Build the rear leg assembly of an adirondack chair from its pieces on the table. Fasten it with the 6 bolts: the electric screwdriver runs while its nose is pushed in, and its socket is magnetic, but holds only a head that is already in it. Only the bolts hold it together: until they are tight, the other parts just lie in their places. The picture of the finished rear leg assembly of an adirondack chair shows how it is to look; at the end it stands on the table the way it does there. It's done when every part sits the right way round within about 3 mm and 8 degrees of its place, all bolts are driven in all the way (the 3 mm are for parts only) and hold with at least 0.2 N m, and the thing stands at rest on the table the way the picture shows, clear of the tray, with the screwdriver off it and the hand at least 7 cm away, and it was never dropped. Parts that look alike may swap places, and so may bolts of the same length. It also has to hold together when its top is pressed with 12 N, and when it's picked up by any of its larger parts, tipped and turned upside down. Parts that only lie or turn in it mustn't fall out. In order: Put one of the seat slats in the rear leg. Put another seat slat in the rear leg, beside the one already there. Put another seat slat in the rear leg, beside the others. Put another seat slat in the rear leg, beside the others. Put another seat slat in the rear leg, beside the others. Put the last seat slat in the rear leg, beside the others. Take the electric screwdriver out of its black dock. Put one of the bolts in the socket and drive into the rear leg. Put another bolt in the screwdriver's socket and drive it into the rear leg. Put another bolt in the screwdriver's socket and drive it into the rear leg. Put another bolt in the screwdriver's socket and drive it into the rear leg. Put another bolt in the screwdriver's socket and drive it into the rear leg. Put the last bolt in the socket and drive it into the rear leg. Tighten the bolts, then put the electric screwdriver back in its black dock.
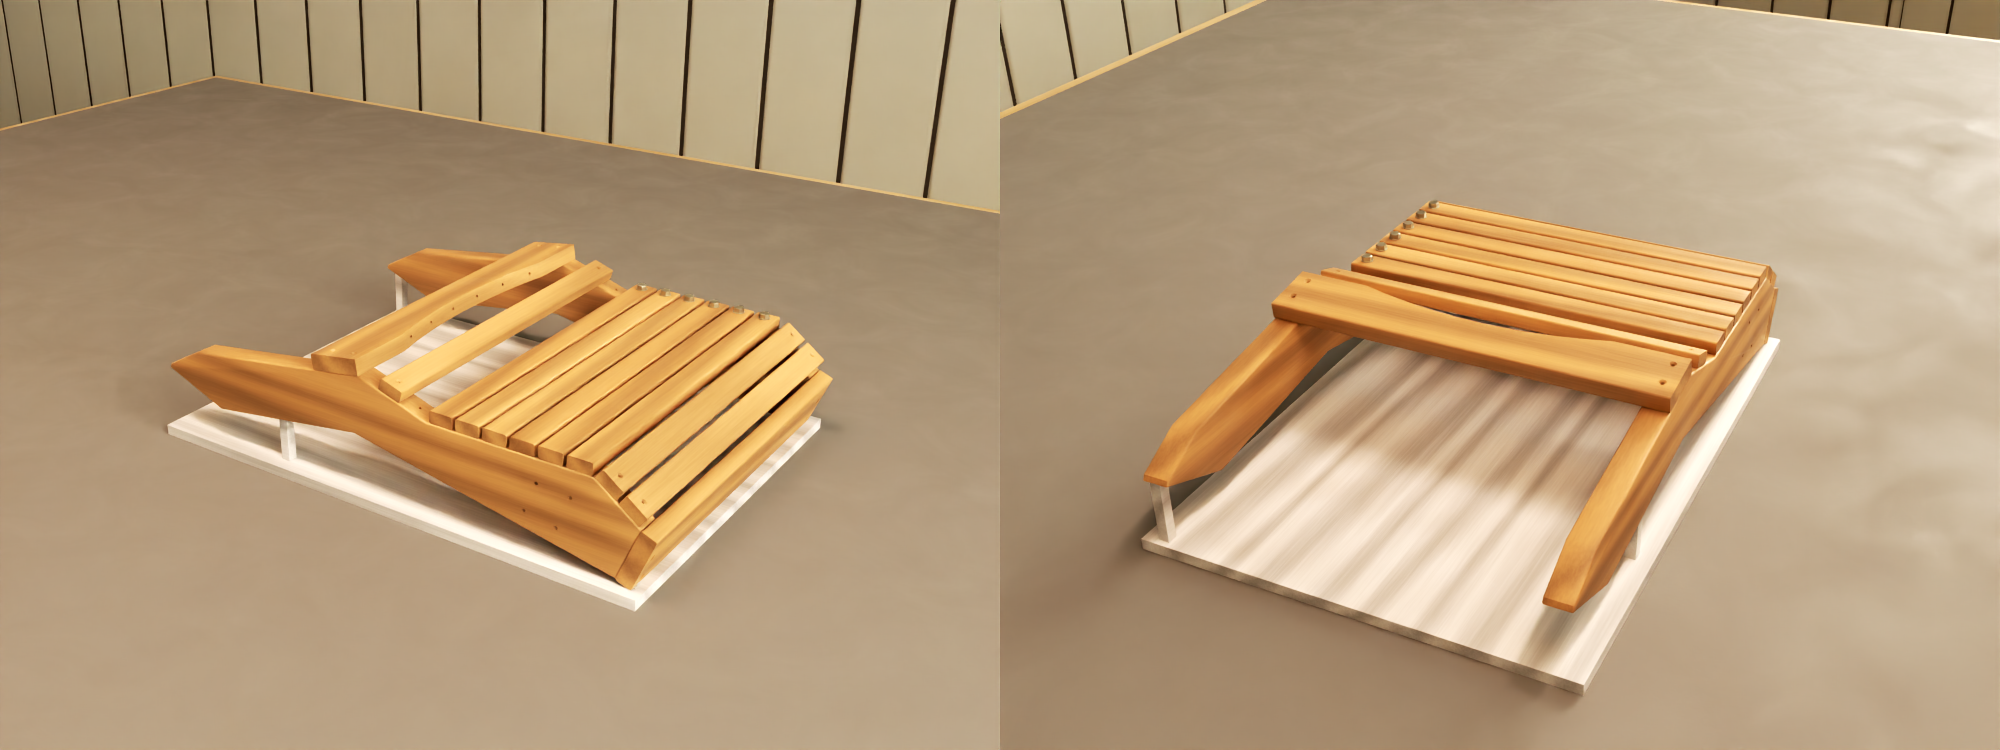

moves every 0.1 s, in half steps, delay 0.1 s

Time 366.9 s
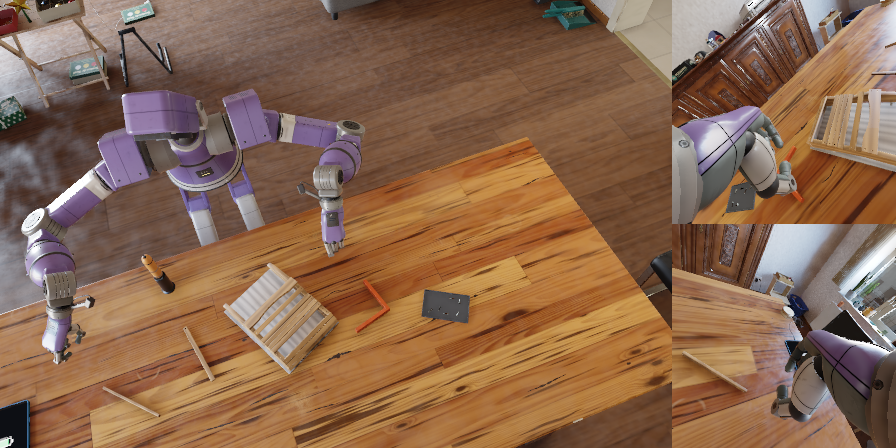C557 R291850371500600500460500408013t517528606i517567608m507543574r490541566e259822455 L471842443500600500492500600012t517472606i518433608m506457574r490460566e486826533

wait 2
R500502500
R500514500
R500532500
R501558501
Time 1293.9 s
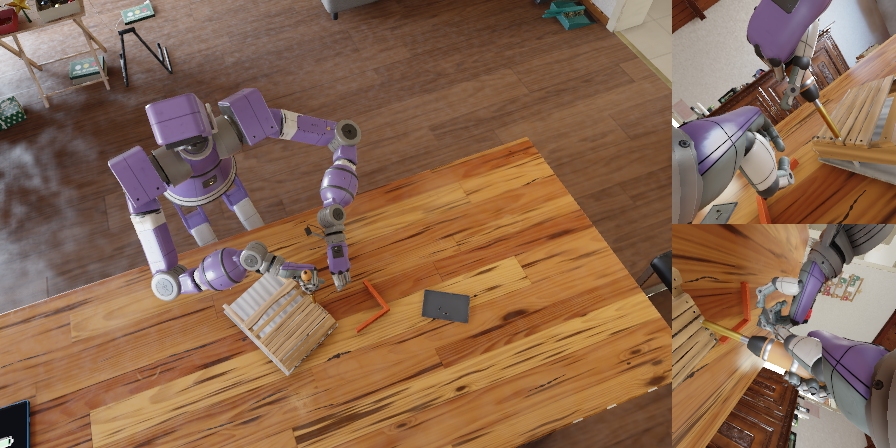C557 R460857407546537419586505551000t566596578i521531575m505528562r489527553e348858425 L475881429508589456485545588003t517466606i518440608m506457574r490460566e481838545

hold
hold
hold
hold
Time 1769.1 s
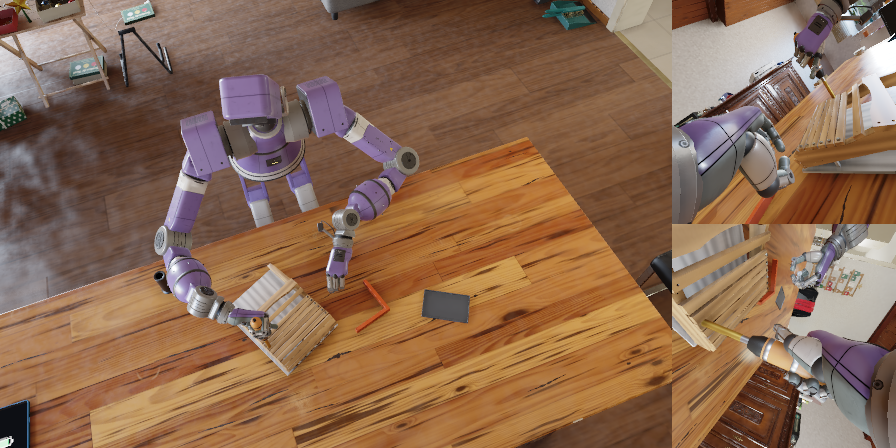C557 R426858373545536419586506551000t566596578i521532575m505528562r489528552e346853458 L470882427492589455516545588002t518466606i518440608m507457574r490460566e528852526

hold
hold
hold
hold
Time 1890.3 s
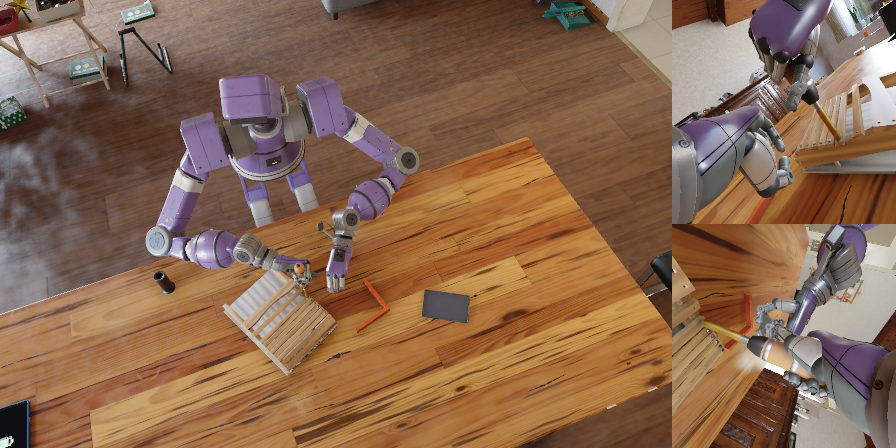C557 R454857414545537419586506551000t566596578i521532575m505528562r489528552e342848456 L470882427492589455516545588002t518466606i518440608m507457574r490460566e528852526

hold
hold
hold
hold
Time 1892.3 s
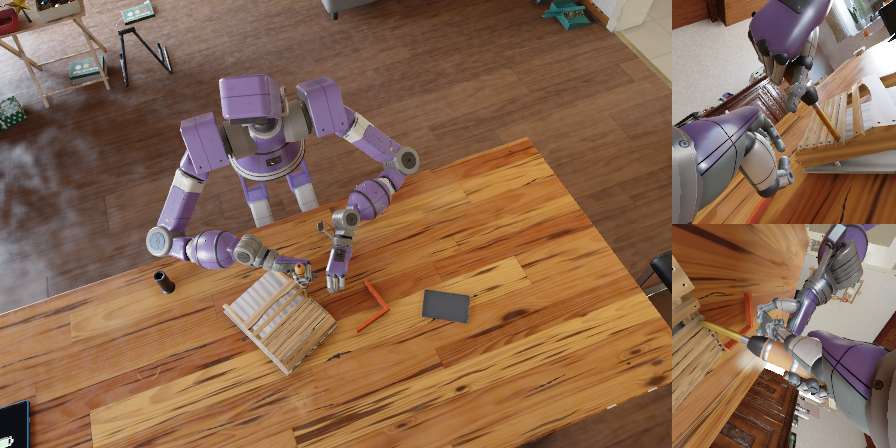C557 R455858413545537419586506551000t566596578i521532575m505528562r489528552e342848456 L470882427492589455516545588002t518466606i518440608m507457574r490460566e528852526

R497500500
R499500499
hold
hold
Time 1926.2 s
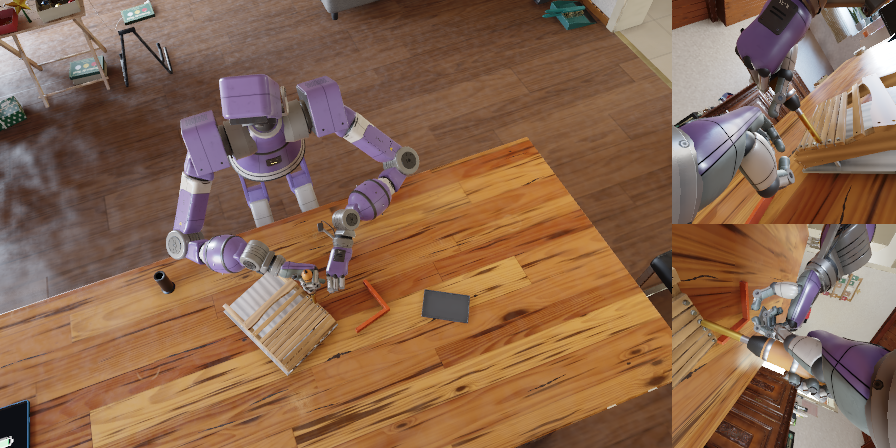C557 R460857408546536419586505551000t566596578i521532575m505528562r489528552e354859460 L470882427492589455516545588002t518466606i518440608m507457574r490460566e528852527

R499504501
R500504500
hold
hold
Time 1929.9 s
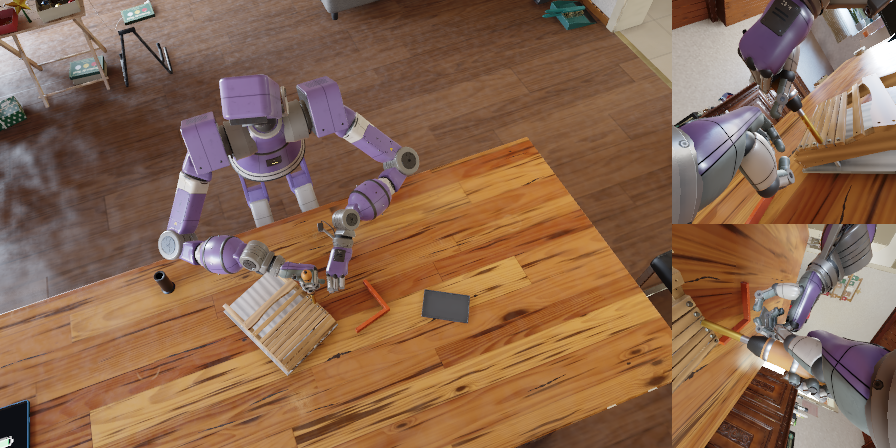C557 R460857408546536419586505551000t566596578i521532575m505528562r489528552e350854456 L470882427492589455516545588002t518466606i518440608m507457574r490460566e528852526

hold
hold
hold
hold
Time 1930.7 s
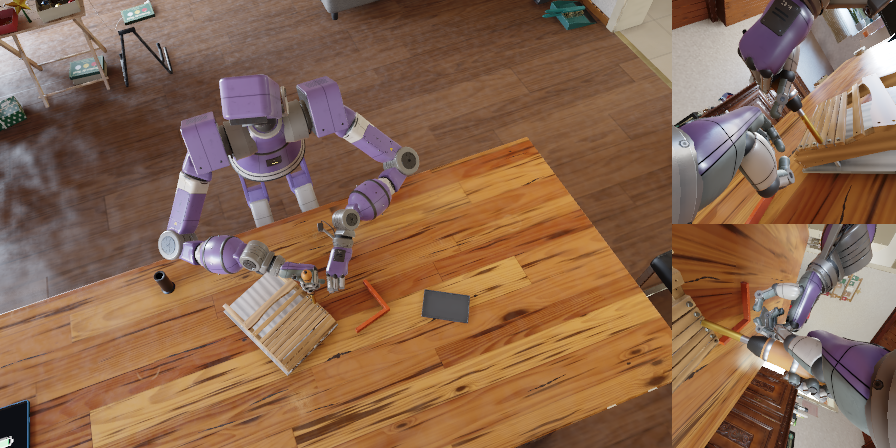C557 R460857408546536419586505551000t566596578i521532575m505528562r489528552e350854456 L470882427492589455516545588002t518466606i518440608m507457574r490460566e528852526

hold
hold
hold
hold
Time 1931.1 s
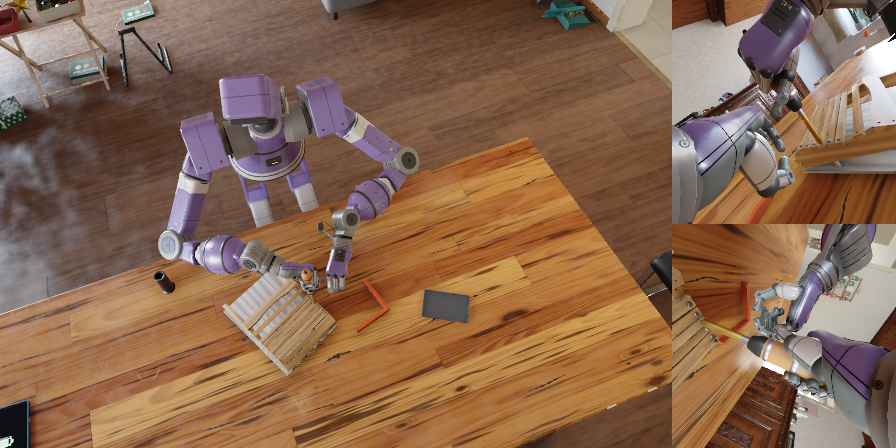C557 R460857408546536419586505551000t566596578i521532575m505528562r489528552e350854456 L470882427492589455516545588002t518466606i518440608m507457574r490460566e528852526

hold
hold
hold
hold
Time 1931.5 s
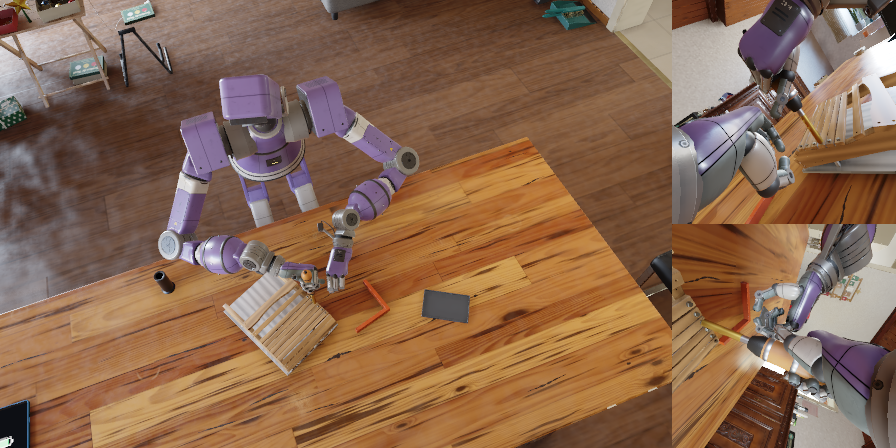C557 R460857408546536419586505551000t566596578i521532575m505528562r489528552e350854456 L470882427492589455516545588002t518466606i518440608m507457574r490460566e528852526

hold
hold
hold
hold
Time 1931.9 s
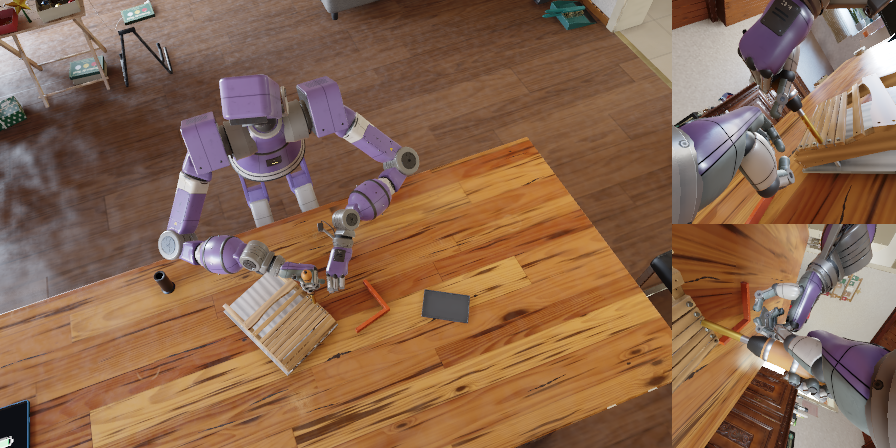C557 R460857408546536419586505551000t566596578i521532575m505528562r489528552e350854456 L470882427492589455516545588002t518466606i518440608m507457574r490460566e528852526

hold
hold
hold
hold
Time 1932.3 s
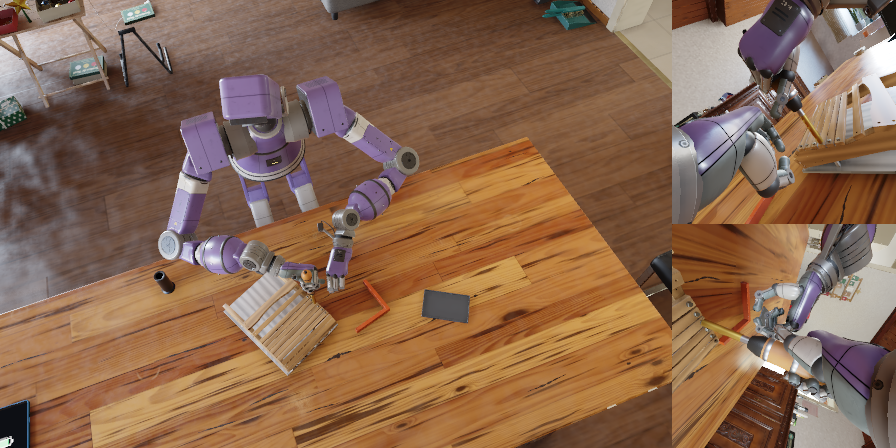C557 R460857408546536419586505551000t566596578i521532575m505528562r489528552e350854456 L470882427492589455516545588002t518466606i518440608m507457574r490460566e528852526

R500500500
R500504500
R501508499
hold
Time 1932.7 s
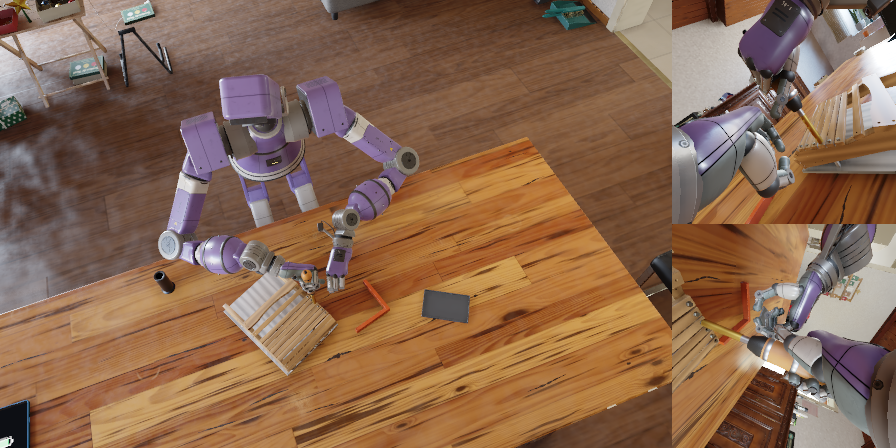C557 R460857408546536419586505551000t566596578i521532575m505528562r489528552e350854456 L470882427492589455516545588002t518466606i518440608m507457574r490460566e528852526

R501508499
R501508499
R501508499
R501508499
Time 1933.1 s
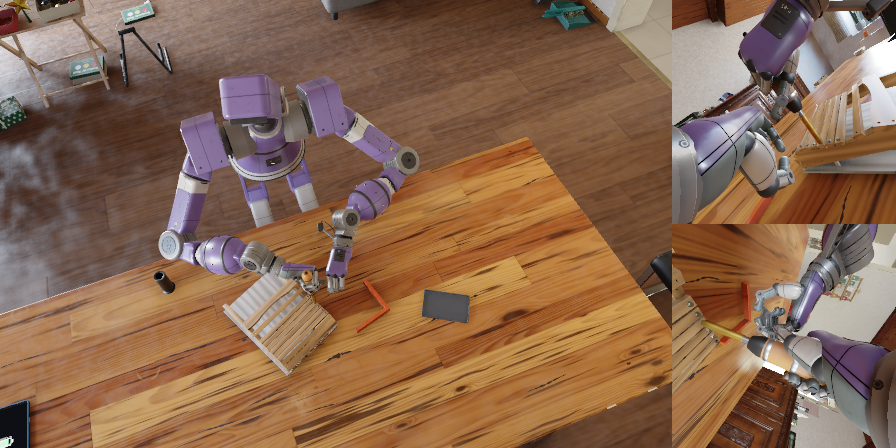C557 R460858408546536419586505551000t566596578i521532575m505528562r489528552e350854456 L470882427492589455516545588002t518466606i518440608m507457574r490460566e528852526

R501508499501500501500
hold
R500506500
R500508500
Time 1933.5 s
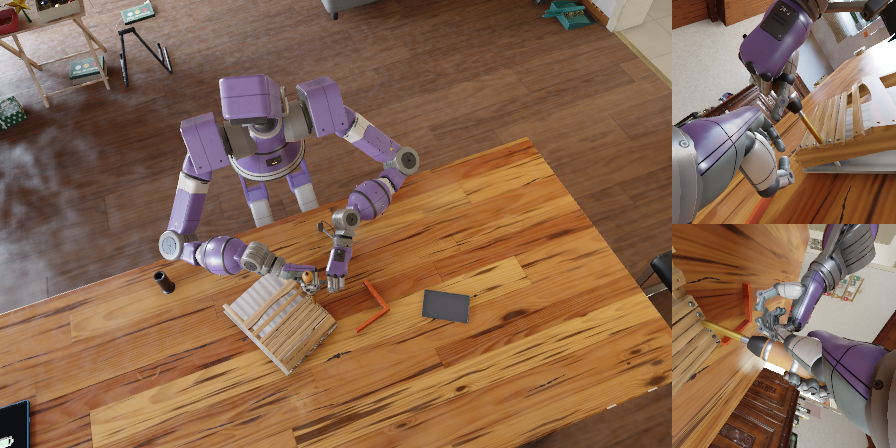C557 R460858407546537419586505551000t566596578i521532575m505528562r489528552e351853455 L470882427492589455516545588002t518466606i518440608m507457574r490460566e528852526

R500508500
R500508500
hold
R499510499
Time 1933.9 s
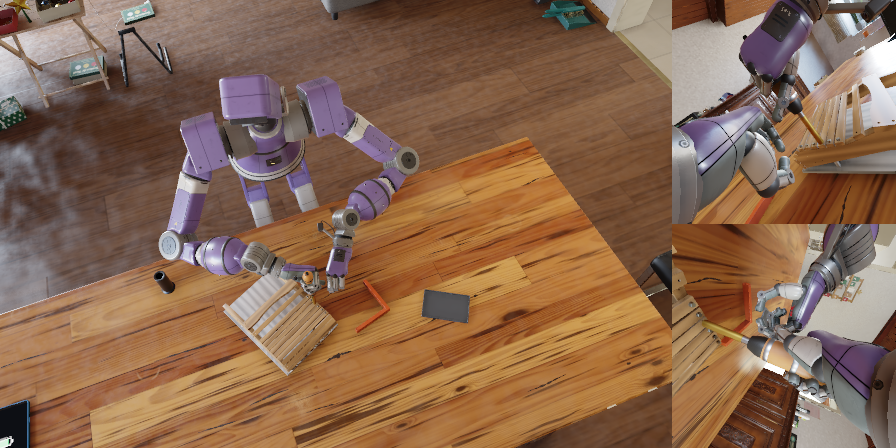C557 R460859408546537419586505551000t567595579i521532575m505528562r489528553e351853455 L470882427492589455516545588002t518466606i518440608m507457574r490460566e528852526

hold
hold
hold
hold
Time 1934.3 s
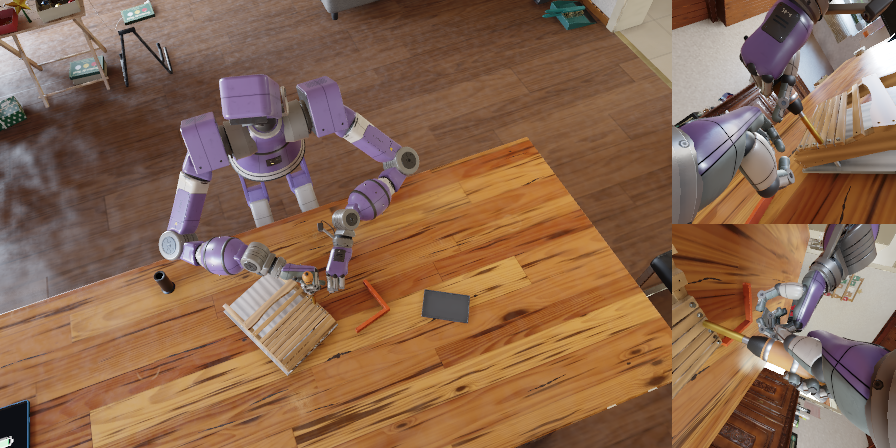C557 R460859407546537419586505551000t566595578i521532575m505528562r489528552e351853455 L470882427492589455516545588002t518466606i518440608m507457574r490460566e528852526

R500510500
hold
hold
hold
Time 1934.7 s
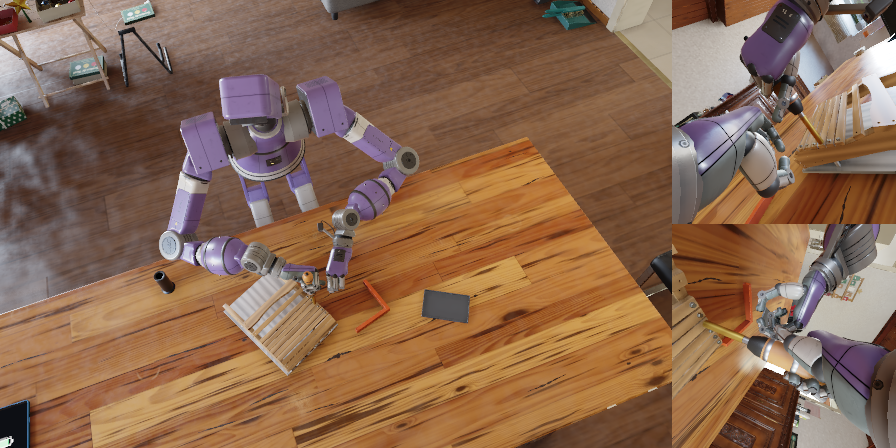C557 R460859407546537419586505551000t566595578i521532575m505528562r489528552e351854456 L470882427492589455516545588002t518466606i518440608m507457574r490460566e528852526

hold
Re483470483
hold
hold
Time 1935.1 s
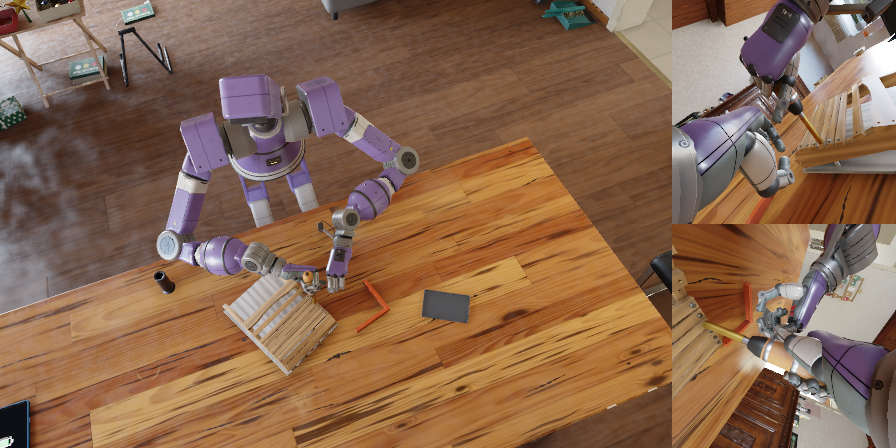C557 R460859407546537419586505551000t566595578i521531575m505528562r489528552e350852454 L470881427492589455516545588002t518466606i518440608m507457574r490460566e528852526

hold
hold
hold
hold
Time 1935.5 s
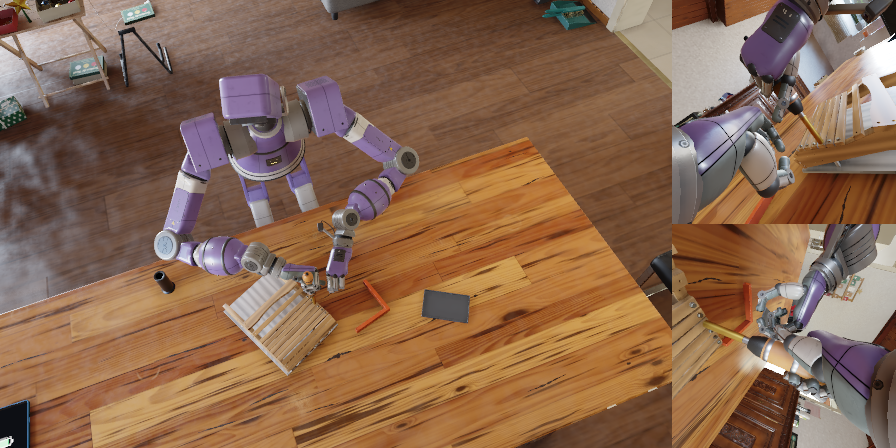C557 R460859407546537419586505551000t566595578i521531575m505528562r489528552e349849453 L470882427492589455516545588002t518466606i518440608m507457574r490460566e528852526

hold
hold
hold
hold
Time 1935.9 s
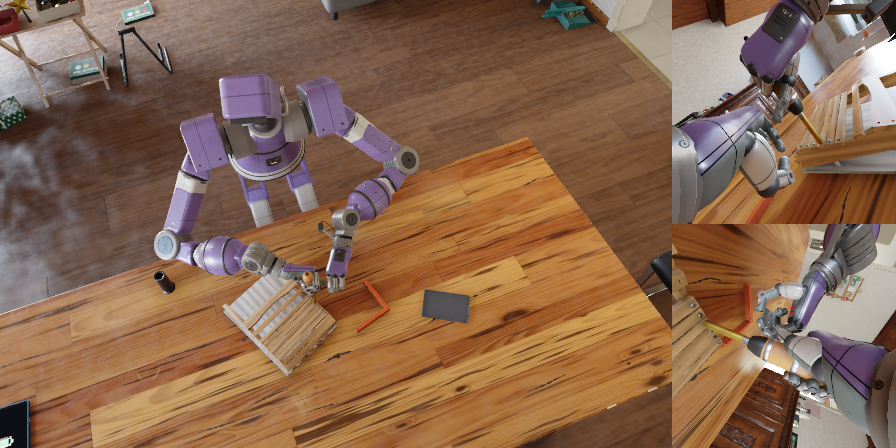C557 R460859407546537419586505551000t566595578i521531575m505528562r489528552e349849453 L470882427492589455516545588002t518466606i518440608m507457574r490460566e528852526

hold
hold
hold
hold
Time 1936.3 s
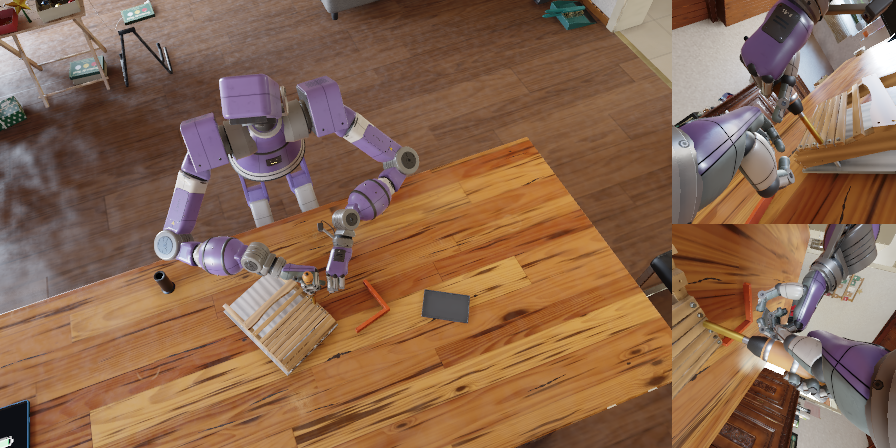C557 R460859407546537419586505551000t566595578i521531575m505528562r489528552e349849453 L470882427492589455516545588002t518466606i518440608m507457574r490460566e528852526

hold
hold
hold
hold
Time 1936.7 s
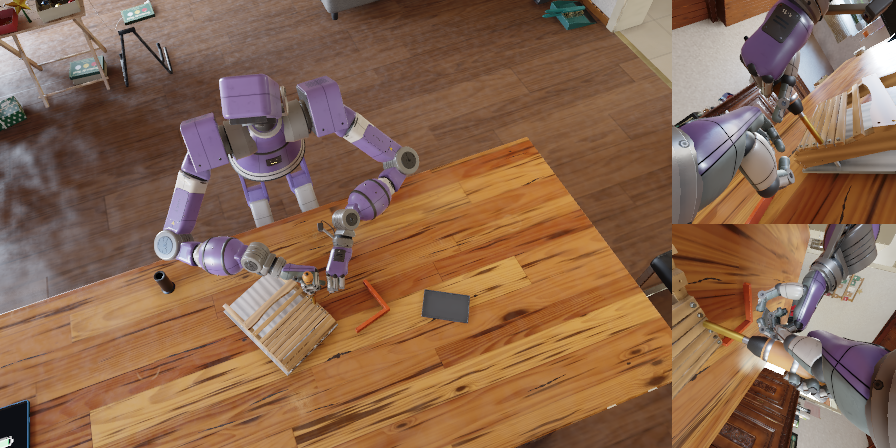C557 R460859407546537419586505551000t566595578i521531575m505528562r489528552e349849453 L470882427492589455516545588002t518466606i518440608m507457574r490460566e528852526

hold
hold
hold
hold
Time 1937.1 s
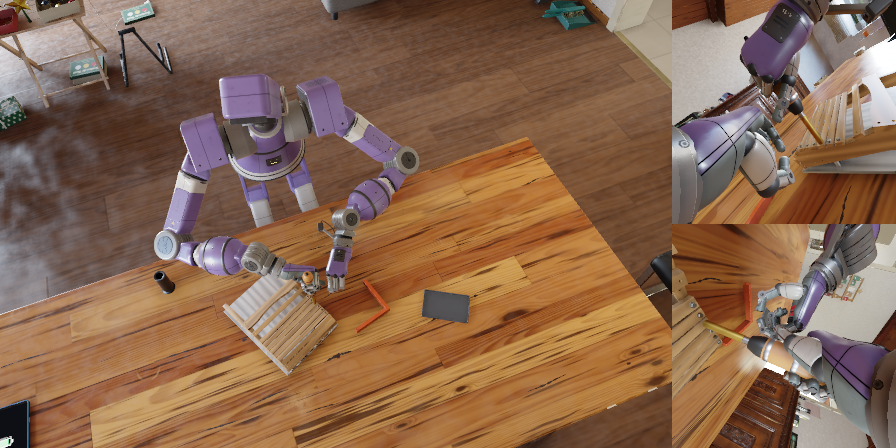C557 R460859407546537419586505551000t566595578i521531575m505528562r489528552e349849453 L470882427492589455516545588002t518466606i518440608m507457574r490460566e528852526

hold
hold
hold
hold
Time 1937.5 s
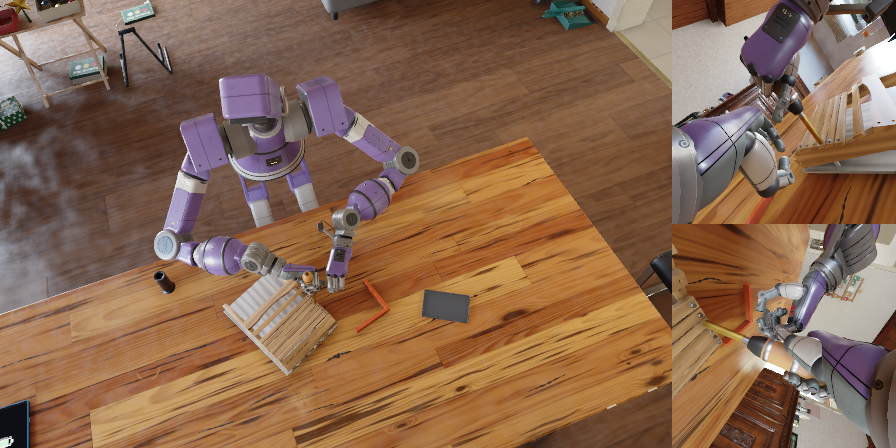C557 R460859407546537419586505551000t566595578i521531575m505528562r489528552e349849453 L470882427492589455516545588002t518466606i518440608m507457574r490460566e528852526

hold
hold
hold
hold
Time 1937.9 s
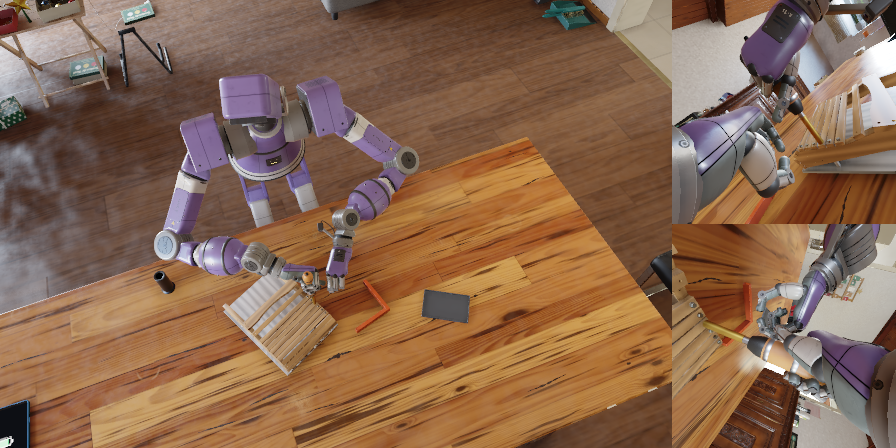C557 R460859407546537419586505551000t566595578i521531575m505528562r489528552e349849453 L470882427492589455516545588002t518466606i518440608m507457574r490460566e528852526

hold
hold
hold
hold
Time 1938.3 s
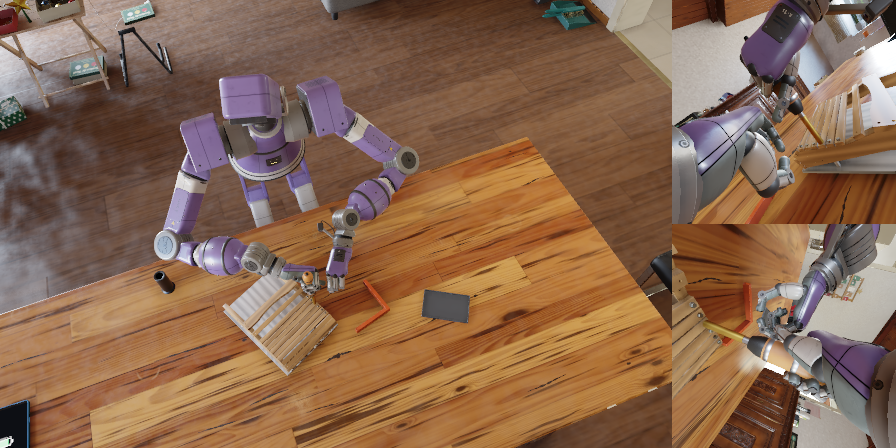C557 R460859407546537419586505551000t566595578i521531575m505528562r489528552e349849453 L470882427492589455516545588002t518466606i518440608m507457574r490460566e528852526

hold
hold
hold
hold
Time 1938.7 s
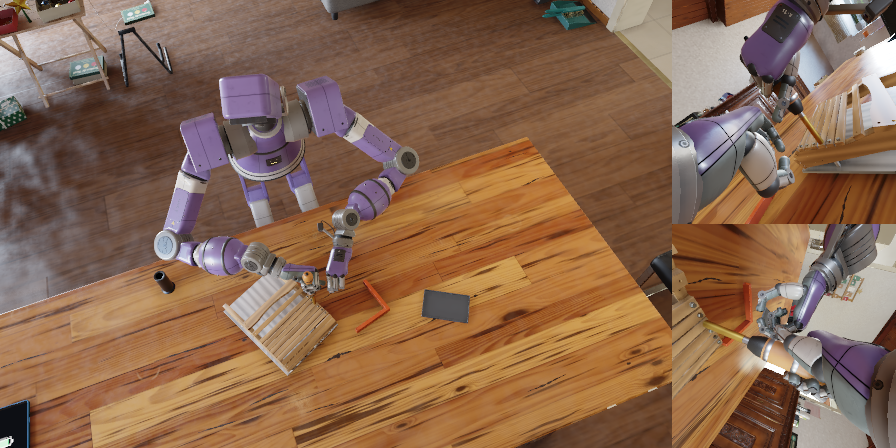C557 R460859407546537419586505551000t566595578i521531575m505528562r489528552e349849453 L470882427492589455516545588002t518466606i518440608m507457574r490460566e528852526

hold
hold
hold
hold
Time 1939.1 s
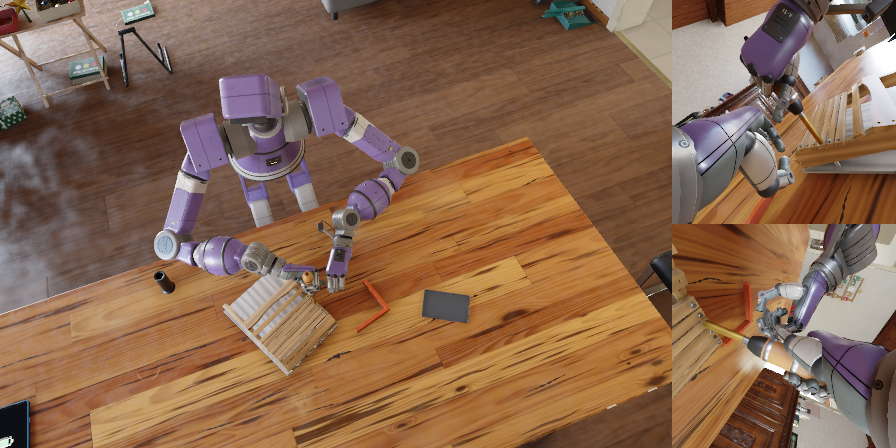C557 R460859407546537419586505551000t566595578i521531575m505528562r489528552e349849453 L470882427492589455516545588002t518466606i518440608m507457574r490460566e528852526

R500508500
R499504501
R499500501
R499498501
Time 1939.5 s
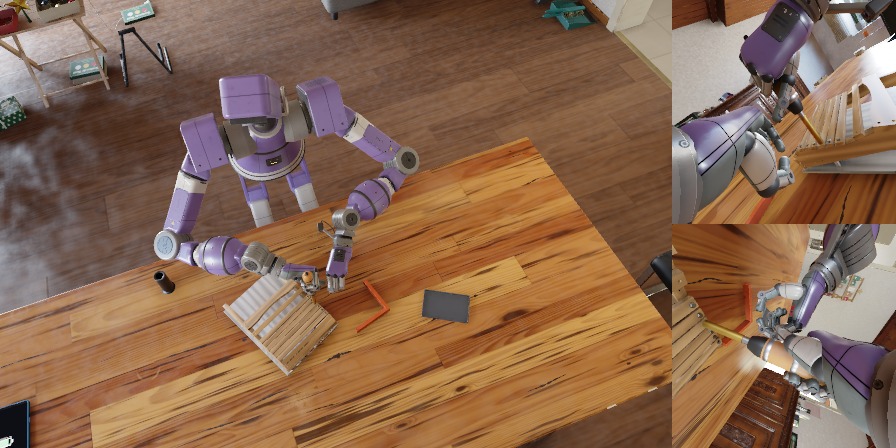C557 R460858408546537419586505551000t566595578i521531575m505528562r489528552e349849453 L470882427492589455516545588002t518466606i518440608m507457574r490460566e528852526

R498496504
R498494504
R500494503
R499490501
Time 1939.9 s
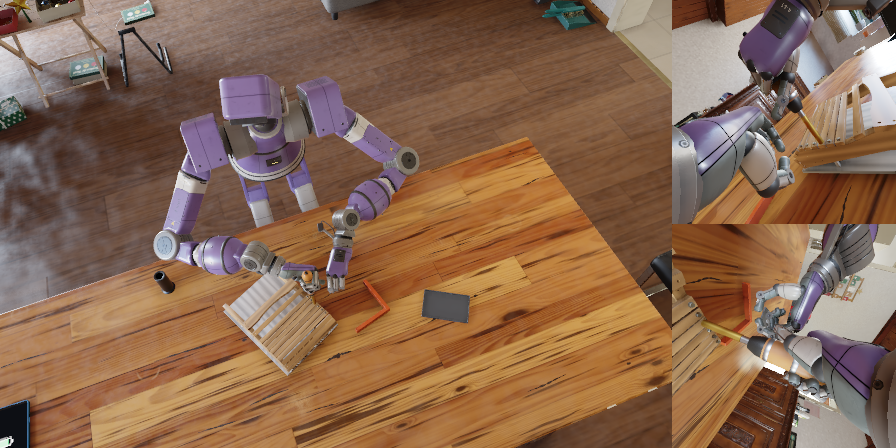C557 R460858408546537419586505551000t566595578i521532575m505528562r489528552e348849453 L470882427492589455516545588002t518466606i518440608m507457574r490460566e528852526

R499488501
hold
hold
R500500500
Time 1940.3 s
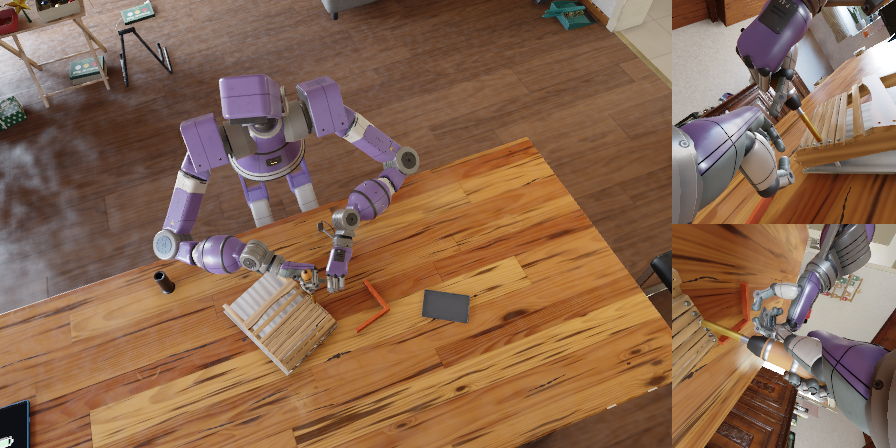C557 R460856408546537419586505551000t566595578i521532575m505528562r489528552e348849453 L470882427492589455516545588002t518466606i518440608m507457574r490460566e528852526

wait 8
R500494500
R500486500
R500478500
R499478501
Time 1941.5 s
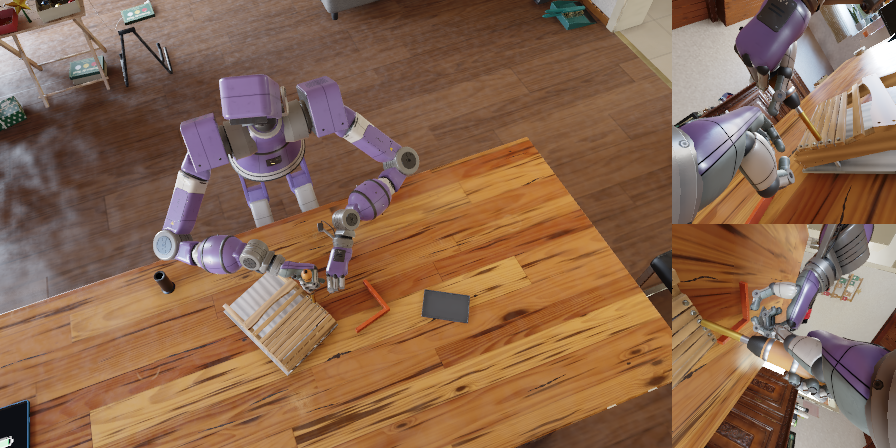C557 R460855408546537419586505551000t566595578i521532575m505528562r489528552e348848452 L470882427492589455516545588002t518466606i518440608m507457574r490460566e528852526

R500484503
hold
hold
R500498500
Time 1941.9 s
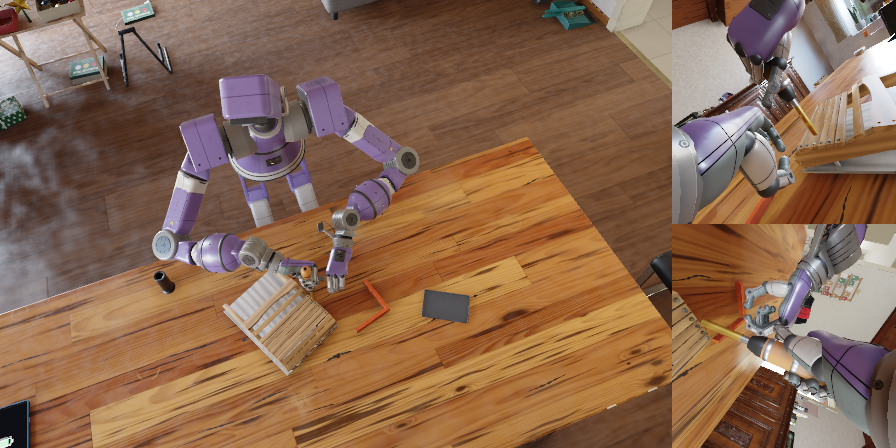C557 R460852408546537419586505551000t566595578i521532575m505528562r489528552e349847451 L470882427492589455516545588002t518466606i518440608m507457574r490460566e528852526

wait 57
R501500499
R510508491500500500500
R519516483
R519520483500500500500
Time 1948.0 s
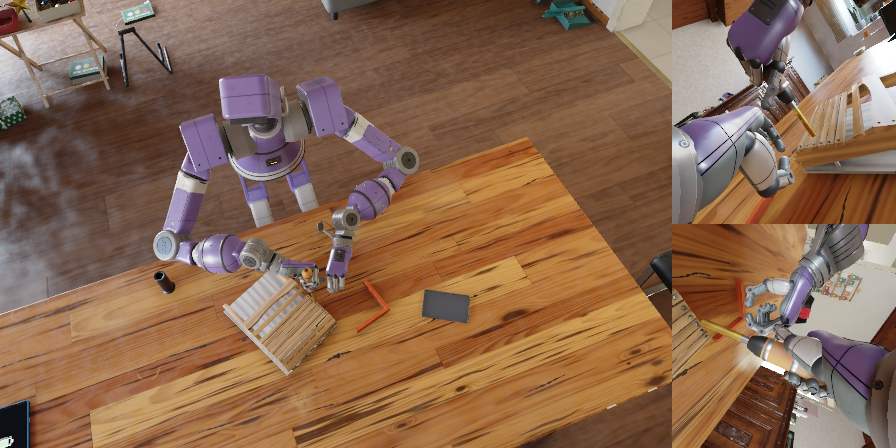C557 R461853407546536419586505551000t566595578i521532575m505528562r489528552e349847451 L470882427492589455516545588002t518466606i518440608m507457574r490460566e528852526

R512518489
R504510496
R501506499
Li500499500
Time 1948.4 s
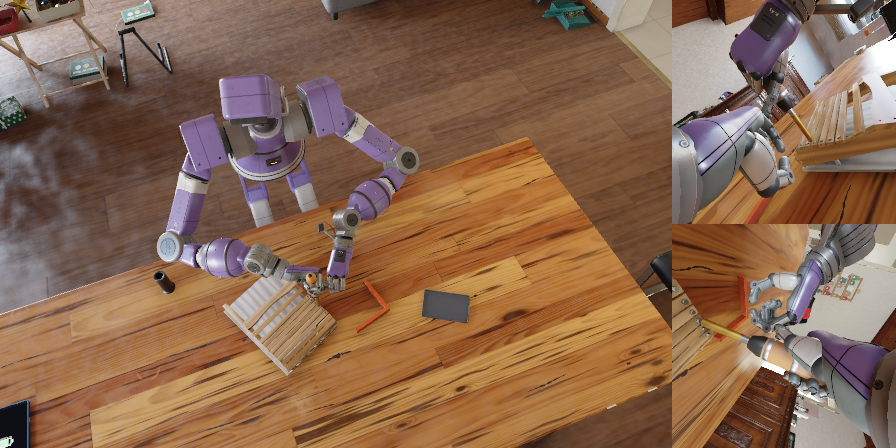C557 R463856405546537419586505551000t566596578i521532575m505528562r489527552e352848450 L471882427492589456515545588002t518466606i518441608m507457574r490460566e528852527

hold
hold
hold
Li500498500
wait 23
Li500499501
hold
hold
hold
hold
hold
hold
hold
hold
hold
Li500499499
hold
hold
hold
hold
hold
hold
Li499499501
hold
R499504501
R499506501
R499508501
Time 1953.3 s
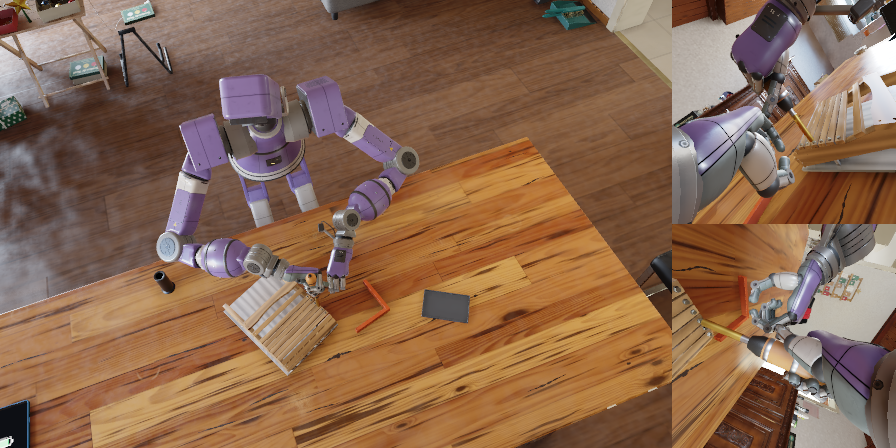C557 R463856405546537419586505551000t565596578i521532575m505528562r489527552e352848450 L471882427492589456515545588002t518466606i518440608m507457574r490460566e528852527

hold
hold
R501504501
R501506501
hold
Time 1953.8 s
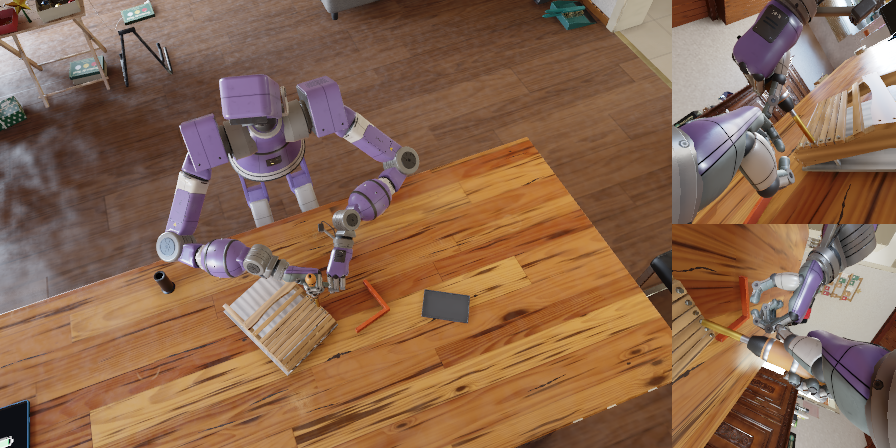C557 R463857405546537419586505551000t564597578i521532575m505528562r489527552e351848451 L471882427492589456515545588002t518466606i518441608m507457574r490460566e528852527

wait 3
R501504501
hold
R500504503
hold
R500506500 Li500498500
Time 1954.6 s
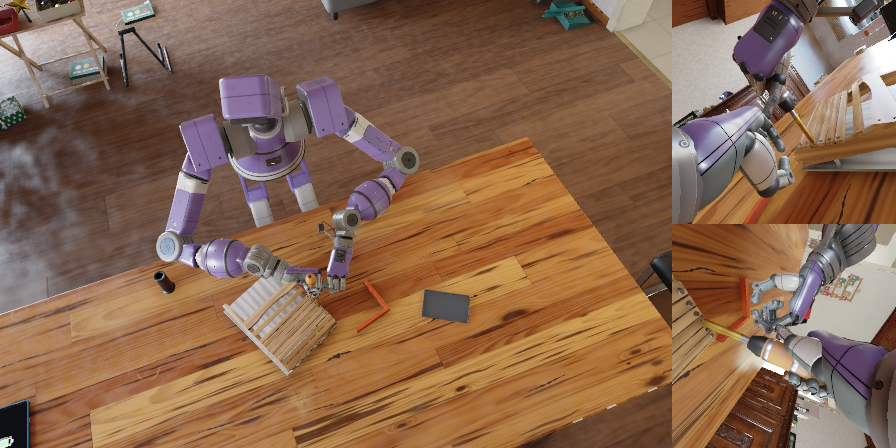C557 R463857405546537419586505551000t564597578i521532575m505528562r489527552e351848451 L471882427492589456515545588002t518466606i518441608m507457574r490460566e528852527

hold
hold
hold
Li499498501
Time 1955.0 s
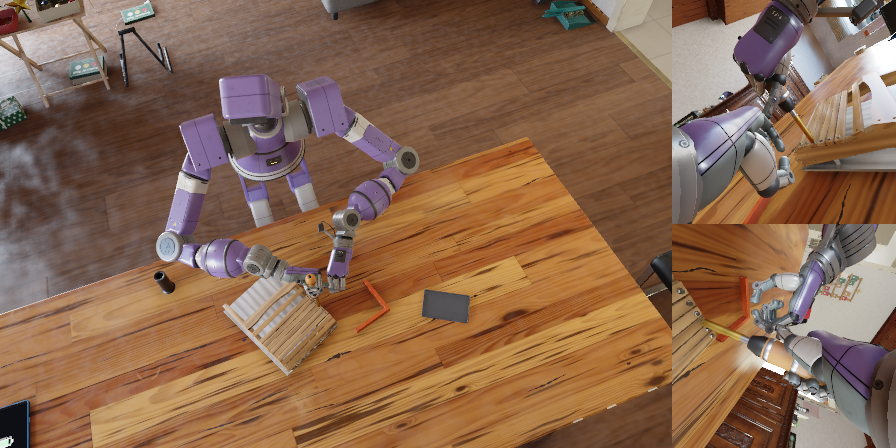C557 R463857405546537419586505551000t564597578i521532575m505528562r489527552e351848451 L471882427492589456515545588002t518466606i518440608m507457574r490460566e528852527

hold
R501504501
hold
Re495488491
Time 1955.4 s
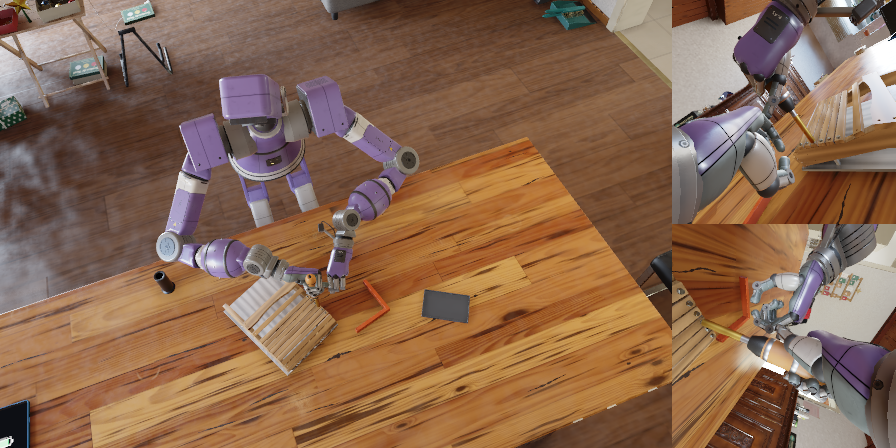C557 R463857405546537419586505551000t564597578i521532575m505528562r489527552e351848451 L471882427492589456515545588002t518466606i518440608m507457574r490460566e528852527

hold
hold
hold
Li500499500
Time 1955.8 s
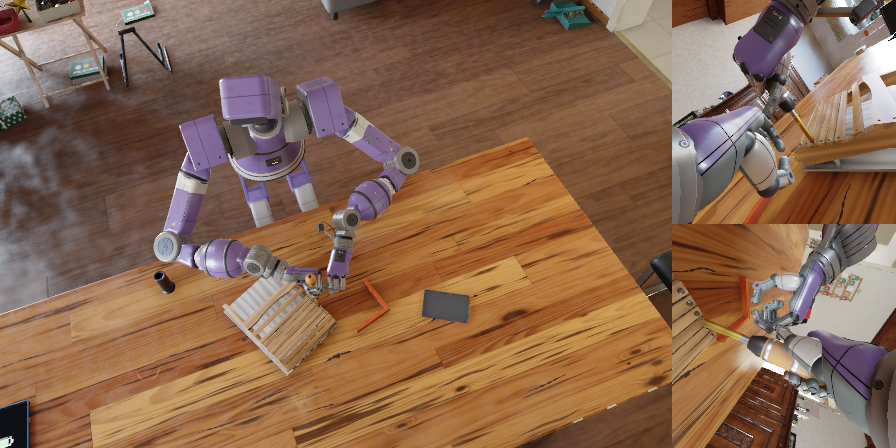C557 R463857405546537419586505551000t564597578i521532575m505528562r489527552e350846449 L471882427492589456515545588002t518466606i518440608m507457574r490460566e528852527

hold
hold
hold
Li500498500
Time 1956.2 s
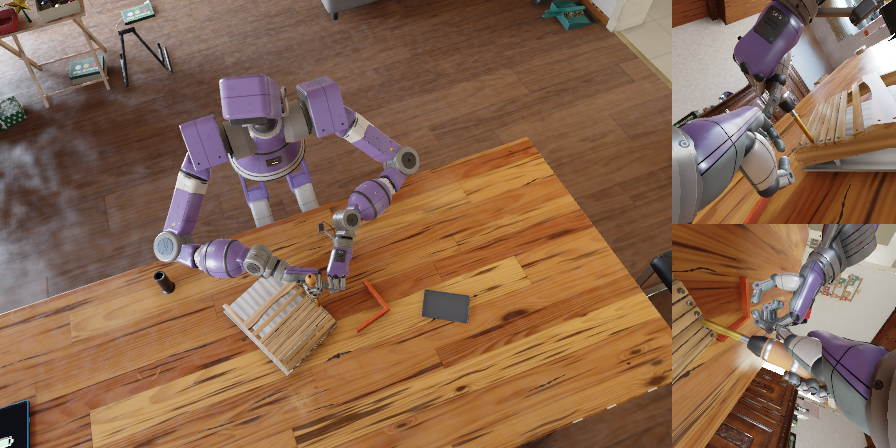C557 R463857405546537419586505551000t564597578i521532575m505528562r489527552e350846449 L471882427492589456515545588002t518466606i518440608m507457574r490460566e528852527

hold
hold
hold
hold
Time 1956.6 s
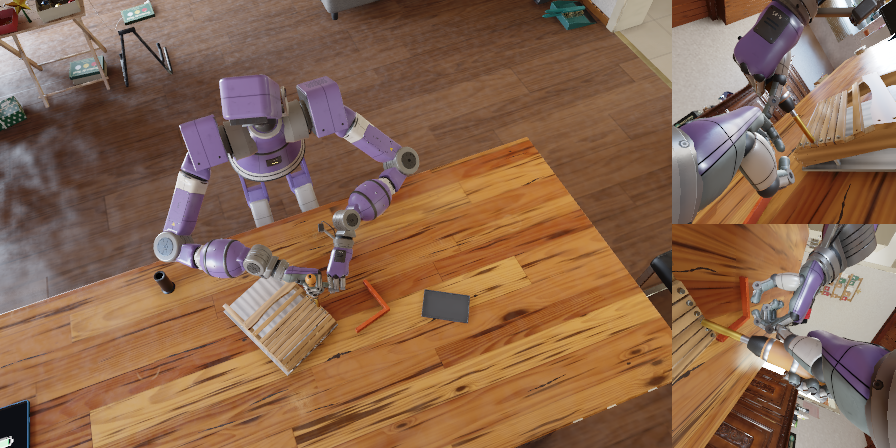C557 R463857405546537419586505551000t564597578i521532575m505528562r489527552e350846449 L471882427492589456515545588002t518466606i518440608m507457574r490460566e528852527

hold
hold
hold
hold
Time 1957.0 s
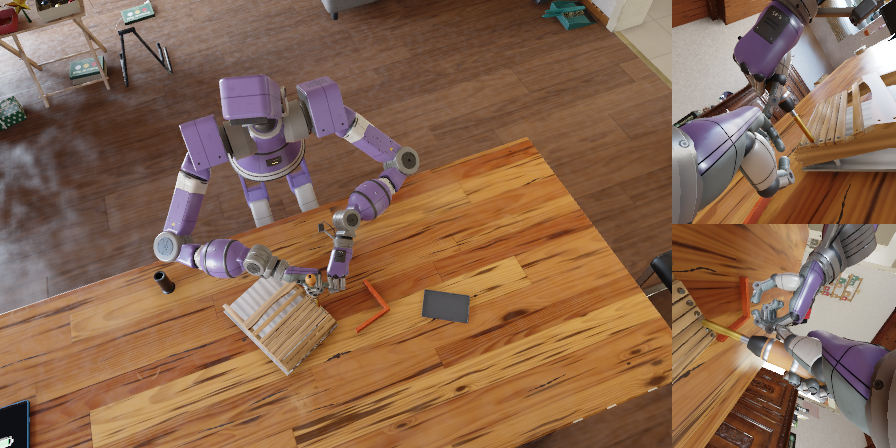C557 R463857405546537419586505551000t564597578i521532575m505528562r489527552e350846449 L471882427492589456515545588002t518466606i518440608m507457574r490460566e528852527

hold
hold
hold
hold
